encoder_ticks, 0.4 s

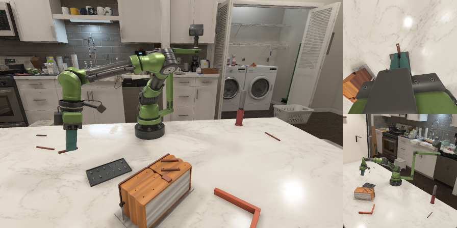R joints 21 54 -87 106 37 81 -40, 74 -428 136, -2 -18 -98, -96 28 -3, 7. Camera 634 -599 417, -59 74 -33, 78 62 0
2289,2660,1059,3253,2467,2972,1587,7

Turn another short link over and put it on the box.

2176,2633,1081,3212,2433,2982,1552,0
